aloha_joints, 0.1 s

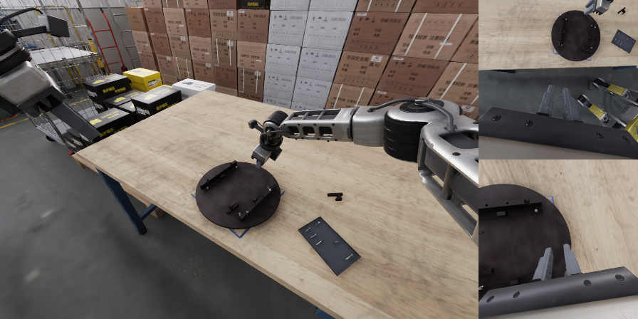R joints 85 31 -109 65 -97 52 0, 619 -217 93, 34 3 -94, 60 -77 20, 22. L joints 107 51 -86 97 -73 86 -9, 477 185 370, 18 -29 -94, -85 -52 0, 16. Torso joints 427. Base. Head -13 40. Camera 123 -19 550, 75 -17 -64, -22 -97 0
[1.870, 0.888, -1.494, 1.702, -1.276, 1.505, -0.161, 0.15, 1.484, 0.535, -1.901, 1.134, -1.694, 0.905, 0.007, 0.20, 0.427, 0.000, 0.000, 0.000, -0.226, 0.698]

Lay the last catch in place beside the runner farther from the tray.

[1.870, 0.888, -1.494, 1.702, -1.277, 1.505, -0.161, 0.15, 1.508, 0.616, -1.930, 1.198, -1.683, 0.982, -0.144, 0.20, 0.427, 0.000, 0.000, 0.000, -0.225, 0.698]
